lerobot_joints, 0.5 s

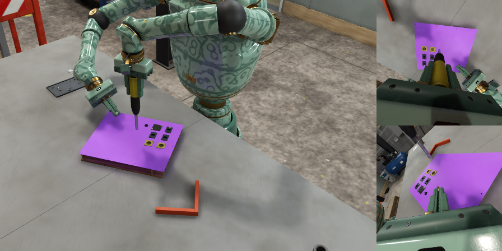R joints 61 43 -80 89 -61 48 -76, 479 -67 88, 0 90 -44, 93 -16 -34, 2. L joints 127 18 -119 93 142 -84 111, 496 76 261, 0 0 -100, 39 -92 0, 30. Torso joints 301. Base. Camera 1139 922 972, -57 -53 -63, -71 71 4
{"right_j1.pos": 61.2, "right_j2.pos": 43.5, "right_j3.pos": -79.9, "right_j4.pos": 88.8, "right_j5.pos": -60.7, "right_j6.pos": 48.1, "right_j7.pos": -75.9, "right_grip.pos": 1, "left_j1.pos": 127.0, "left_j2.pos": 17.6, "left_j3.pos": -119.3, "left_j4.pos": 93.1, "left_j5.pos": 141.9, "left_j6.pos": -84.0, "left_j7.pos": 111.0, "left_grip.pos": 27, "t1.pos": 301.0, "forward.pos": 0.0, "left.pos": 0.0, "turn_left.pos": 0.0}

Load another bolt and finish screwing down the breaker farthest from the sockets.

{"right_j1.pos": 51.8, "right_j2.pos": 26.7, "right_j3.pos": -69.0, "right_j4.pos": 75.6, "right_j5.pos": -56.9, "right_j6.pos": 50.3, "right_j7.pos": -108.0, "right_grip.pos": 0, "left_j1.pos": 127.1, "left_j2.pos": 17.6, "left_j3.pos": -119.3, "left_j4.pos": 93.1, "left_j5.pos": 142.0, "left_j6.pos": -84.1, "left_j7.pos": 111.0, "left_grip.pos": 18, "t1.pos": 301.1, "forward.pos": 0.0, "left.pos": -0.1, "turn_left.pos": 0.0}
